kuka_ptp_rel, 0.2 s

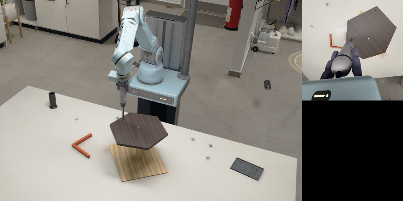R joints 5 35 20 76 -41 106 -19, 577 68 393, -29 1 -96, 0 100 1, 34. Torso joints 585. Base. Camera 1853 623 1266, -79 -27 -56, -36 93 6

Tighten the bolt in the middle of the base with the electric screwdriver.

PTP_REL {A1 -4.81, A2 3.26, A3 -0.76, A4 -7.15, A5 -0.46, A6 4.45, A7 5.19}
GRIP(0.0)
